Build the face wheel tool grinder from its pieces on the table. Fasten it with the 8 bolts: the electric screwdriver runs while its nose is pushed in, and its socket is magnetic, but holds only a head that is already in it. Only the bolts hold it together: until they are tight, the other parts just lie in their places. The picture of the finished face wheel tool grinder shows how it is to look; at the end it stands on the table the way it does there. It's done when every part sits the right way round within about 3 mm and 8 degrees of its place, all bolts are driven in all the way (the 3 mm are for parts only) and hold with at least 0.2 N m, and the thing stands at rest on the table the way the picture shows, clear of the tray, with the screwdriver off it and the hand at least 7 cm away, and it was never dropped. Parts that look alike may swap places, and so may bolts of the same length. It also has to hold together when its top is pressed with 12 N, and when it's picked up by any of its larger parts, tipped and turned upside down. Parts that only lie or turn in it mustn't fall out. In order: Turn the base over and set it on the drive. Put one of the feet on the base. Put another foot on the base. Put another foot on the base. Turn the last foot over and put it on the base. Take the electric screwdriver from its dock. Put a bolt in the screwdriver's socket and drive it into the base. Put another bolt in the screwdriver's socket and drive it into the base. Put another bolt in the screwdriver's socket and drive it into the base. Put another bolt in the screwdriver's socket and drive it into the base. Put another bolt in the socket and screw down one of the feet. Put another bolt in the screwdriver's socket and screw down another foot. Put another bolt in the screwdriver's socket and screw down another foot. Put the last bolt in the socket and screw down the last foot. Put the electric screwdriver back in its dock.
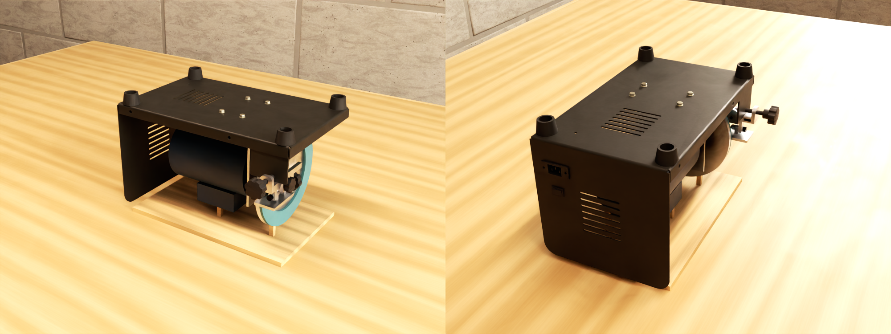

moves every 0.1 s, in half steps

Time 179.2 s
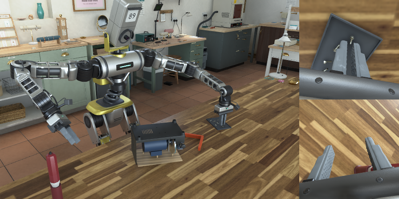C522 R424639477565567464494457410062e348586554 L612688612500600499412499452009e569616667

R402504452535546466500
R402504452534546465500e489518519
R403504451534546465500
R418510449531542468500
R457526446524534475500
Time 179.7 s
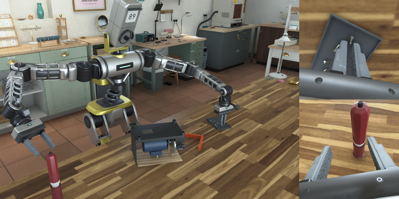C522 R400641464568558456450494414062e346590557 L612688612500600499412499452009e569617667

R495536451516522484500
R518534464
R521524480501504498500
R513510492
hold
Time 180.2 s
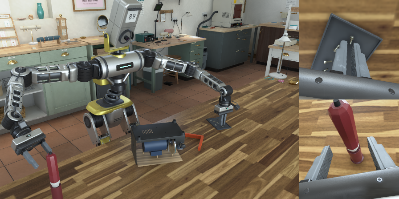C522 R403647457568557454443501418062e349593550 L612688612500600499412499452009e569617667

R500500500
hold
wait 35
Re503486495
Re505478493
Re506478492
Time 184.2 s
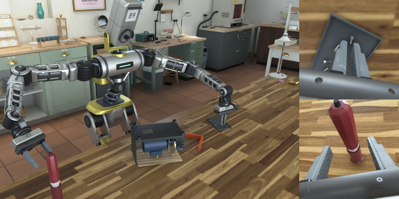C522 R403647457568557453443500418062e350591549 L612688612500600499412499452009e569616667

Le501506503
Re506482495
hold
Re508474491
R506506495500506500500
